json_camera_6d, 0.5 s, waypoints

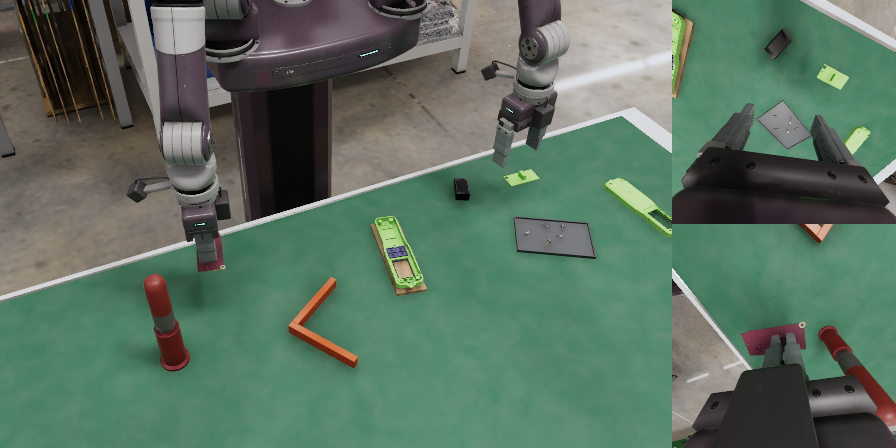R -210 45 1081, -1 72 70, 20 68 -70, 9. L 342 -140 1249, -1 72 70, 81 -40 42, 80. Base. Camera 1682, 1 -72 -69
{"right": {"position": [-0.210, 0.045, 1.081], "rotation": [0.980, -0.133, 0.148, 0.199, 0.683, -0.703], "gripper": 0.009}, "left": {"position": [0.342, -0.140, 1.249], "rotation": [-0.582, -0.569, 0.581, 0.813, -0.401, 0.422], "gripper": 0.080}, "base": [0.000, 0.000, 0.000]}

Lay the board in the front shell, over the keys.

{"right": {"position": [-0.021, 0.018, 1.129], "rotation": [0.978, -0.144, 0.149, 0.207, 0.688, -0.696], "gripper": 0.007}, "left": {"position": [0.343, -0.140, 1.250], "rotation": [-0.582, -0.569, 0.581, 0.814, -0.400, 0.422], "gripper": 0.080}, "base": [0.000, 0.000, 0.000]}
